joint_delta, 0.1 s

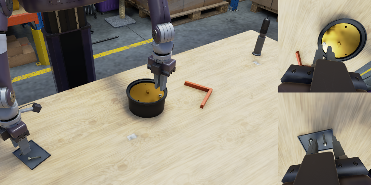R joints 28 88 8 57 0 27 44, 474 -401 797, -1 0 -100, -95 -32 1, 43. L joints -6 75 2 75 0 28 -62, 536 135 889, 1 0 -100, -93 -37 -1, 14. Torso joints 870. Base. Camera 1209 -379 1517, -67 41 -62, 53 85 0

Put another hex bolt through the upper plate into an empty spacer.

R499514495486500504500466 B500500500
